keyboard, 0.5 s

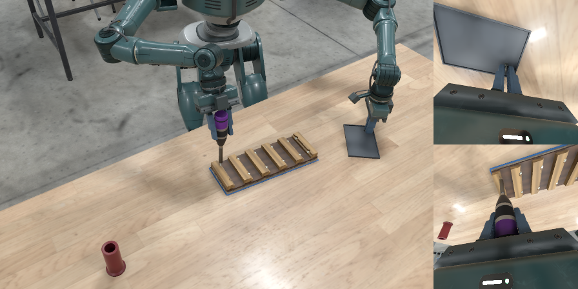R 19 788 856, 17 91 -37, 91 0 41, 36. L 504 934 1038, 0 100 -1, 9 1 100, 8. Base. Camera 949, 0 70 72, 100 -1 0

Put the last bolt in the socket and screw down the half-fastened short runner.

R> a1 f7 s1 x36 L> x3
